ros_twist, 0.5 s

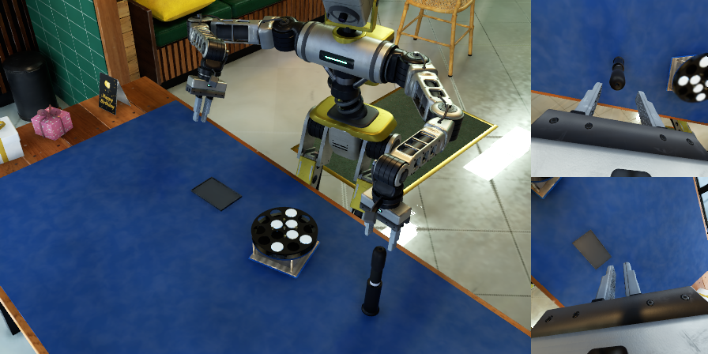R 427 -289 286, 42 -1 -91, 78 -50 37, 16. L 571 389 270, 0 0 -100, -23 -97 0, 60. Base. Camera 1542 732 1280, -63 -44 -64, -57 82 -1

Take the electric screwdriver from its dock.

right_twist: {linear: {x: 0.000, y: 0.000, z: 0.000}, angular: {x: 0.00, y: 0.00, z: 0.00}}
right_gripper: {position: 0.016}
left_twist: {linear: {x: 0.001, y: 0.008, z: -0.002}, angular: {x: 0.00, y: 0.00, z: 0.00}}
left_gripper: {position: 0.060}
cmd_vel: {linear: {x: 0.000, y: 0.000}, angular: {z: 0.000}}
